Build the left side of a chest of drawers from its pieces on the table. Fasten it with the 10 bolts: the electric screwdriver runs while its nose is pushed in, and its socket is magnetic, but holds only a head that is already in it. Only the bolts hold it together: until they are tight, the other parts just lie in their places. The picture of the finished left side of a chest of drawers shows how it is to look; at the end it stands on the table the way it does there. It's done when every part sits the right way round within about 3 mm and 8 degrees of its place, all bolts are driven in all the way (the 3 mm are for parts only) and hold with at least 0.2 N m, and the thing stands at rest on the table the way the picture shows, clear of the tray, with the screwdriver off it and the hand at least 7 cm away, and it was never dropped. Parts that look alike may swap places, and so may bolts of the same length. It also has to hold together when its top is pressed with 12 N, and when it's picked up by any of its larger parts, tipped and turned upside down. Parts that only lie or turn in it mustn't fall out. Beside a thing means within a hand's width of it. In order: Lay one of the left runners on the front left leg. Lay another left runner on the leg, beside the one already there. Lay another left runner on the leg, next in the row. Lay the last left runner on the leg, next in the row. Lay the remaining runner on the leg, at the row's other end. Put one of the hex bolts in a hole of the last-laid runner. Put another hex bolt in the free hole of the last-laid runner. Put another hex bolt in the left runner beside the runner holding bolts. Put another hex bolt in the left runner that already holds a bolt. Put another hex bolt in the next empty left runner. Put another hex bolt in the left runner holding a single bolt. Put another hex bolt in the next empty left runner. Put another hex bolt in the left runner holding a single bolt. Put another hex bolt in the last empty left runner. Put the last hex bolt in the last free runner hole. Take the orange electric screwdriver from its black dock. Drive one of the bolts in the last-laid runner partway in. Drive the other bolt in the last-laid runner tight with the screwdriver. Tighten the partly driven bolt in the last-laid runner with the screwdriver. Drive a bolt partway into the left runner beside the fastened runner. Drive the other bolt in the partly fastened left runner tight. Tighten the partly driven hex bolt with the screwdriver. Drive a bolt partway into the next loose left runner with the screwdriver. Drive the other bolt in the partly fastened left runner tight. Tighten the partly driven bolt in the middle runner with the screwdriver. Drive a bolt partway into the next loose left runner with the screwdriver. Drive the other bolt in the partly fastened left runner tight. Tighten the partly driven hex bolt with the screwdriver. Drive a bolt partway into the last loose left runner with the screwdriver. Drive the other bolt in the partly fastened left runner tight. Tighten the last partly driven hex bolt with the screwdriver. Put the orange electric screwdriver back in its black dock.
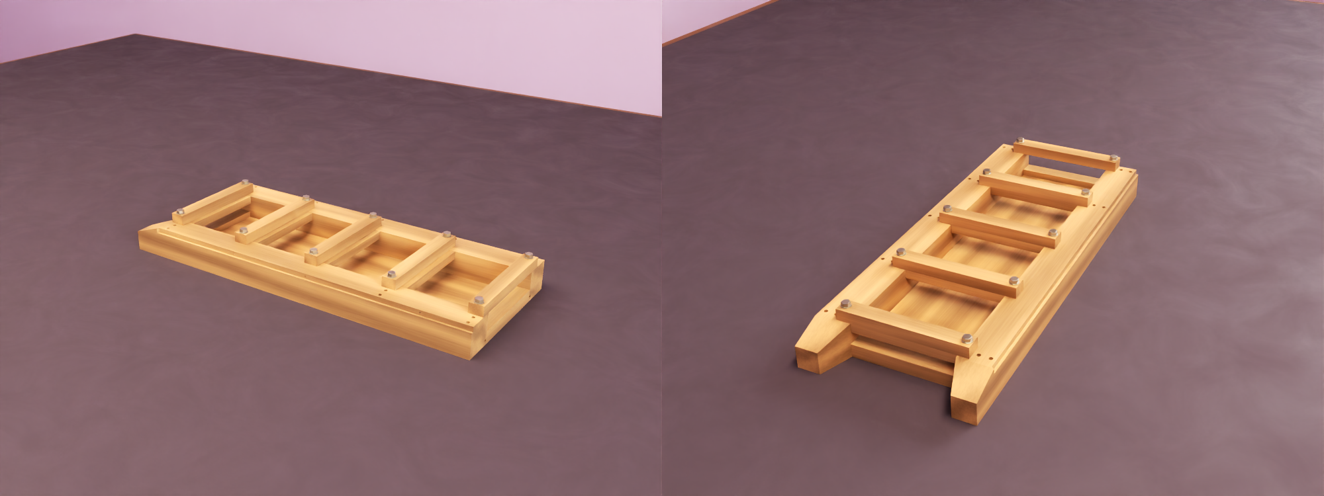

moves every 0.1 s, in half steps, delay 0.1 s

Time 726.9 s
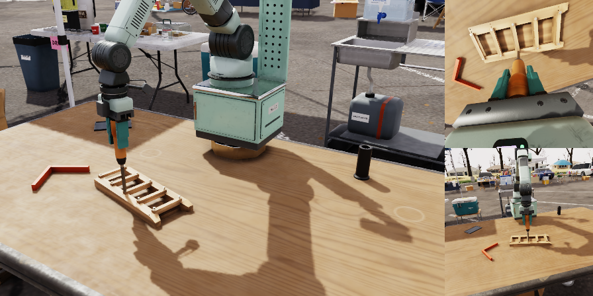C524 R433613504498600497569499428034e471496549

hold
hold
hold
hold
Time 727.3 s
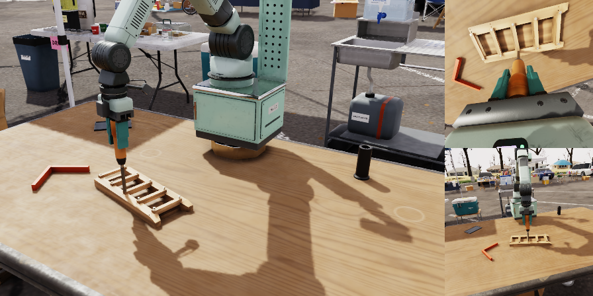C524 R433614504498600497569499428034e471497549

hold
hold
hold
R500510500
